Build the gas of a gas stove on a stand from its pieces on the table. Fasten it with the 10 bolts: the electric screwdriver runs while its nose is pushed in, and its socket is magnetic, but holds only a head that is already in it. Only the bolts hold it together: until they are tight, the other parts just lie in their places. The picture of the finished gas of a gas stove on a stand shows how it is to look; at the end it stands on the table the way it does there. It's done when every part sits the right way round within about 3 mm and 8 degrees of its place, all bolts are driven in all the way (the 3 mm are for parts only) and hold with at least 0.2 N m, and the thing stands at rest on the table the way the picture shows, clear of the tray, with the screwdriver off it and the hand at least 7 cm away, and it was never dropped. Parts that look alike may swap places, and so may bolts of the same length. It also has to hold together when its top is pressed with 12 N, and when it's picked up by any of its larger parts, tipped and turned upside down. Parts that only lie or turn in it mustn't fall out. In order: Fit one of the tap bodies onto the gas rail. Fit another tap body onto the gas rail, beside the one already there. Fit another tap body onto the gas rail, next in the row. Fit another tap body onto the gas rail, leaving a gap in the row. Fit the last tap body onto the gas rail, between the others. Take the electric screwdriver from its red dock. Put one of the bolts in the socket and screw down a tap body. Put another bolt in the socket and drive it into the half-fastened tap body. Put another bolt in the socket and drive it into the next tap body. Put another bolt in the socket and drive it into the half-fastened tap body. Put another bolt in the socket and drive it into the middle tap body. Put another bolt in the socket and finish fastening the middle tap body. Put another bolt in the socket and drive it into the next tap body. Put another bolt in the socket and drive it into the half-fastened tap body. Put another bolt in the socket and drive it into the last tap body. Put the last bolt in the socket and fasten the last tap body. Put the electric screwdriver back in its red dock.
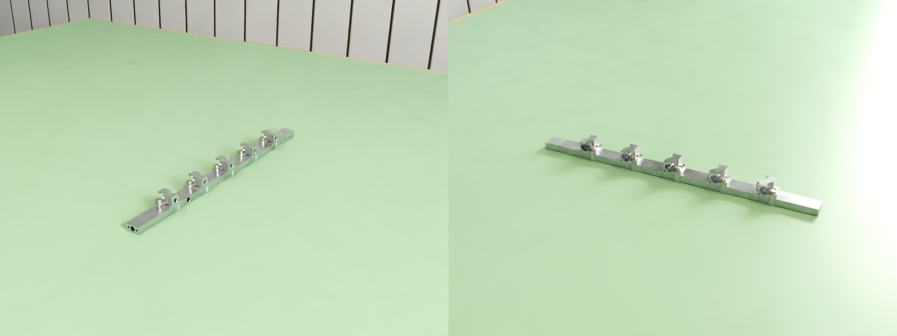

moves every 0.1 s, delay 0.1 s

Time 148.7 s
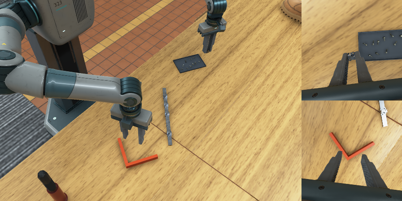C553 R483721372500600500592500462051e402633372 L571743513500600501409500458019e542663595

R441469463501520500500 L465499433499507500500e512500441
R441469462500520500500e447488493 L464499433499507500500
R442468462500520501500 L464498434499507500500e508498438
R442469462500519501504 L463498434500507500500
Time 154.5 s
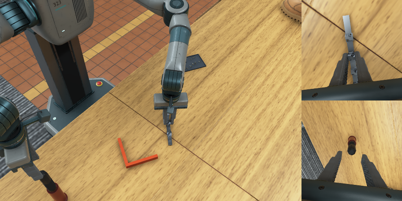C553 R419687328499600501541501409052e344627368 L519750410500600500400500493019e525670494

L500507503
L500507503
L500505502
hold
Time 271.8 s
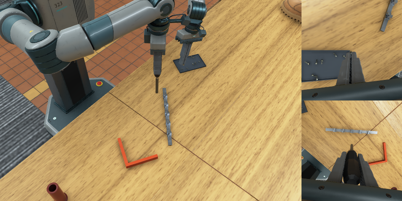C553 R506681422500600499498499400029e429630389 L537741488481595473416471454002e543663591

L470481441467525506500
L470480441466524504500
L470480442465523502500
L472481443464521500500
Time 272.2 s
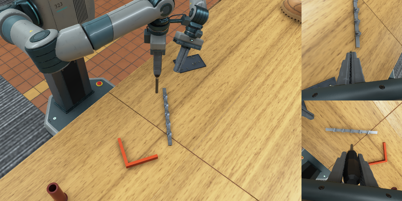C553 R506681422500600499498499400029e429630390 L528735470466580451411456491002e544668588

L473481444463520499500
L474481445463518498500
L475480445462516498500
L475479445461514497500
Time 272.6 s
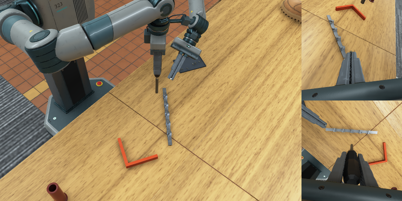C553 R506681422500600499498499400029e428630390 L521730453454559434412461526002e544679583

L474480446461512496500
L474481447462510495500
L475483450464507495500
L478484455469505495500
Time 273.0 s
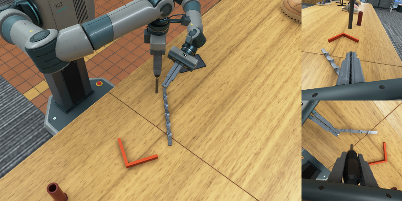C553 R506681422500600499498499400029e428630390 L513724437446533422416480550002e541697575

L481485463475503496500
L485487472483502497500
L489489481
L492492489
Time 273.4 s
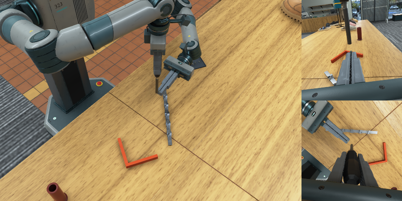C553 R506681422500600499498499400029e429630390 L508720426444515419418498556002e536712566

hold
hold
hold
hold
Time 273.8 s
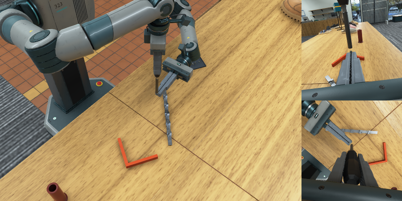C553 R506681422500600499498499400029e429630390 L507719424444513418418499557002e535713563

hold
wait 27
L497498498
L496497495
L496496494
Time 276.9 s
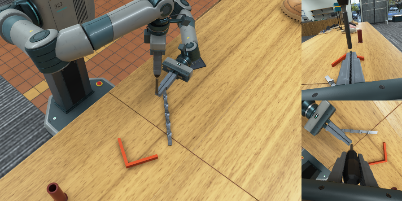C553 R506681422500600499498499400029e429630390 L507719423444513418418499557002e535713563

L497495496
L498496498
hold
hold
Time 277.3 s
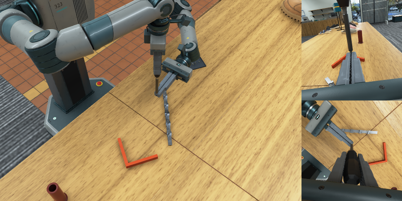C553 R506681422500600499498499400029e429630390 L506718422444513418418499557002e536713562

L499498500
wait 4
R498499500
R498500500
R497501501
R498501501
R500501500
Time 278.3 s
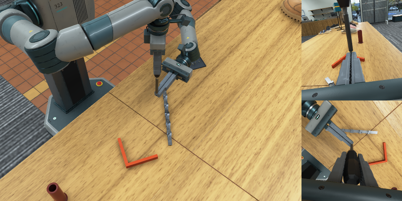C553 R506681422501600499498499400029e428630389 L506718422444513418418499557002e536713561

R500501500
R499500502
L498497500
R500500502
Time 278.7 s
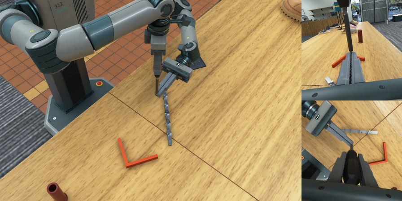C553 R506682422500600499498499400029e429630390 L506718422444514418418499557002e536713562

hold
R499500501
R499500501500495500500
R499500500500487500500
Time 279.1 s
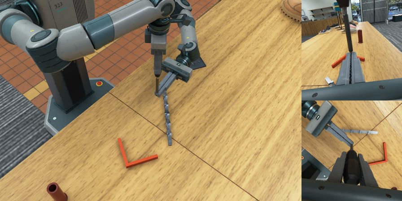C553 R506681422500600499498499400029e429630390 L506718422444513418418499557002e536713562

R499499500500480500500
R499500500500475500500
R498500501501473499500
R497500501501473499500
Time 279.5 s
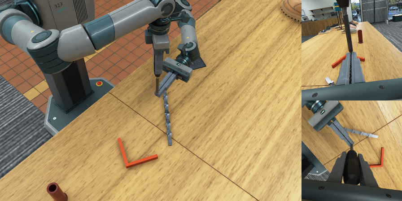C553 R506681422500600499518499402029e429630390 L506718422444513418418499557002e536712561

R497500500501473499500
R498499499501473500500
R499500499500472500500
R500499499500472500500
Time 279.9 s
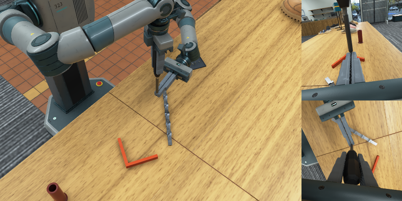C553 R506681422501600499545499411029e429632389 L506718422444513418418499557002e536713562

R500500500500472500500
R500499501500473500500
R499499502500473500500
R498499502500473499500
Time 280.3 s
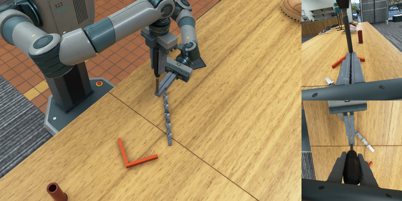C553 R506682422500600500569500427029e430634389 L506718422444513418418499557002e536713561

R498499501501473499500
R498499500501473499500
R499499500501478500500
R499499500501485500500
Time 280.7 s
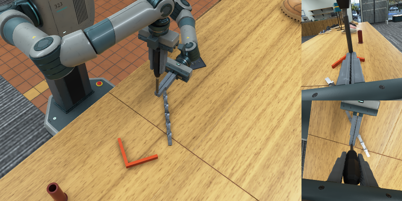C553 R506682422501600499586499450029e430635389 L506718422444513418418499557001e536713562

hold
hold
hold
hold
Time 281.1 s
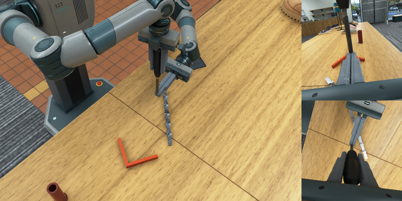C553 R506682422500600500591500458029e431635389 L506718422444513418418499557001e536713562

Re505514499
hold
R498500499
hold
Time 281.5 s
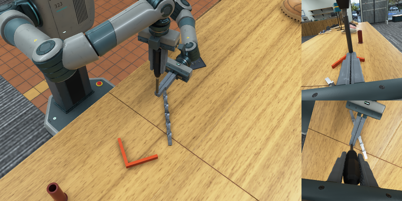C553 R506682422500600500591500458029e431637389 L506718422444513418418499557000e536713562

R499500499
R501499500
R501500502
R500500503
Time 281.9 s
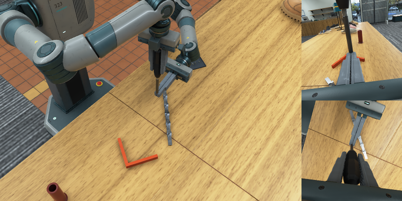C553 R506682422500600500591500458029e432639389 L506718422444513418418499557000e536713561

R497500503
R496499502
R495499500
R497499498
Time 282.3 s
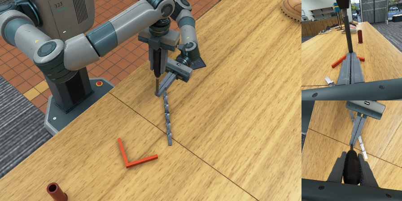C553 R506682422500600499591499458029e432638389 L506718422444513418418499557000e536712562

R499500498
R501500499501503500500
R501500500500511500500
R500499502500518500500
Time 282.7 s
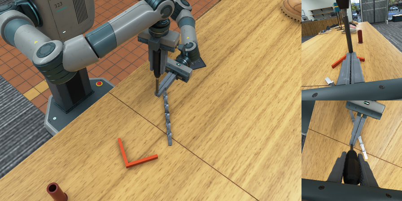C553 R506682422500600500590500457029e431639388 L506718422444513418418499557000e536712561

R499499502500524499500
R498499502500526499500
R498500502500527499500
R497500501500527499500
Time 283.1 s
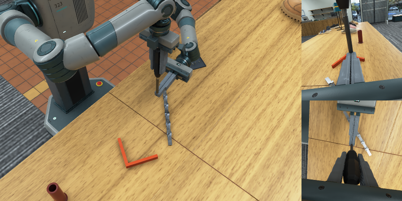C553 R506682422500600500578500437029e432638389 L506718422444513418418499557000e536712562

R497500500501527499500
R498499499501528499500
R499499499501528499500
R500499500500528500500
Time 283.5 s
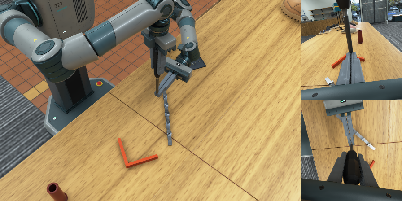C553 R506682422501600500556500417029e431637389 L506718422444513418418499557002e536712561

R500500501500527500500
R499500502500527500500
R498499502500527499500
R498499501500527499500
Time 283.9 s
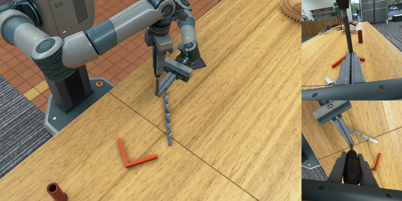C553 R506682422500600500530500405029e431636389 L506718422444513418418499557002e536712561

R498499501500527499500
R498500500501524499500
R499500500501517499500
hold
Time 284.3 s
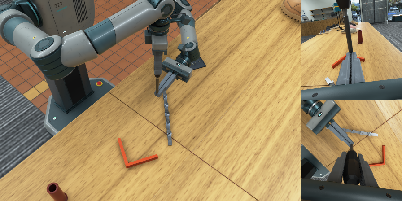C553 R506682422500600499503499400029e431635389 L506718422444513418418499557002e536712561

hold
hold
hold
hold
R498499500e503509500 L498499500
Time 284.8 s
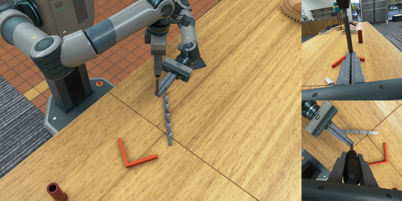C553 R506682422500600500498500400029e430635389 L506718422444513418418499557002e536712561

R497498499500500500500 L499501500e500501498
R495497499e500502499 L499503501
L501503503
R495496499500500501500 L501503506
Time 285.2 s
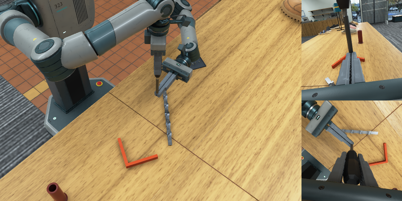C553 R506682422501600500498500400029e431636389 L506718422443513418418499557002e536713562

hold
L502502505
hold
R499498500 L499500501
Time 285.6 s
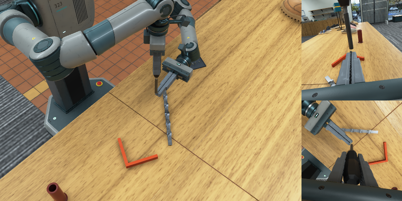C553 R505682422500600500498500400029e430636388 L507719423444513418418499557002e536713563

hold
hold
hold
hold
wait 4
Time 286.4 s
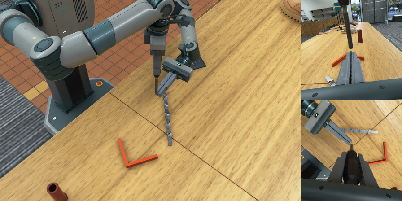C553 R505682422500600500498500400029e430635389 L507719423444513418418499557002e536713563

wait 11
L498498499
L495497496499500500500
L494496495
L494495496
L496495498499500500500
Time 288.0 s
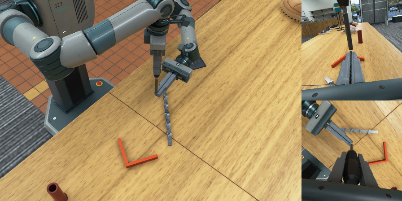C553 R505682422500600500498500400029e430635389 L506719422444512418418499557002e535713562

hold
hold
L499497500
hold
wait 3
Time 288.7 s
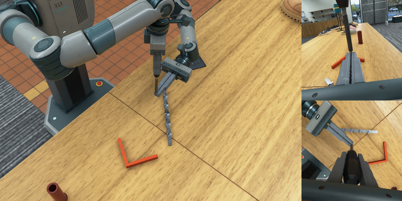C553 R505681422500600500498500400029e430635389 L506718422444512418418500557002e536713562

R498500501
hold
R497500501
R498500502
R499500501
R500500501
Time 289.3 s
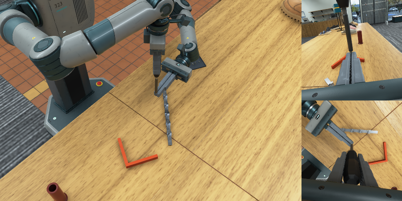C553 R505681422500600500498500400029e430635389 L506718422444512418418500557002e536713562

R499500501
R499500502
R499500501
R500500501
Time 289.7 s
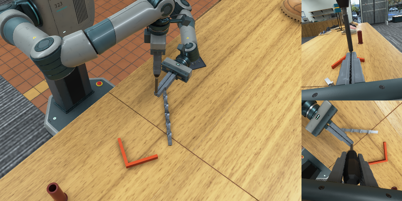C553 R505681422499600499498499400029e431635389 L506718422444512418418500557002e536713562

R500500501
R499500502501498499500
R499500501501491499500
R499500500501483499500
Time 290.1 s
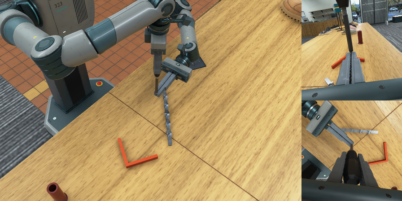C553 R506681423499600500498500400029e431635389 L506718422444512418418500557002e536713562

R498499500501477500500
R499498501501474500500
R498499501500473500500
R497499501500473500500
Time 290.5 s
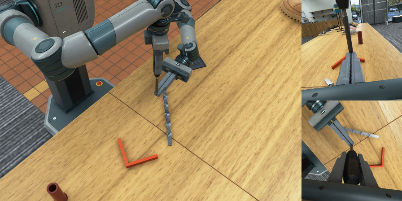C553 R506682423500600500518500402029e431636389 L506718422444512418418500557002e536713562

R497500500501473500500
R498500499501472500500
R499501499501472500500
R500501499500472500500
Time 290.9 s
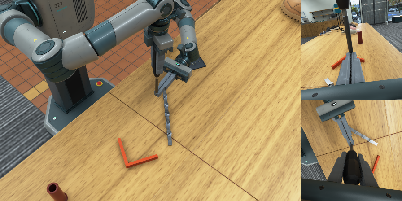C553 R506682423500600500545500411029e431637389 L506718422444512418418500557002e535713562

R500500501500473500500
R499500501500473500500
R498499502500473500500
R498500501500473500500
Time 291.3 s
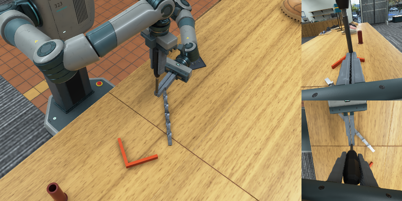C553 R506682422500600500569500428029e432638389 L506718422444512418418500557002e536713562

R498500500501473500500
R498500500501475500500
R498500500501482500500
hold
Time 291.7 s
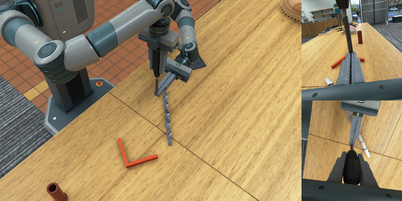C553 R506682423500600500587500450029e432639389 L506718422444512418418500557002e536713562

hold
hold
hold
hold
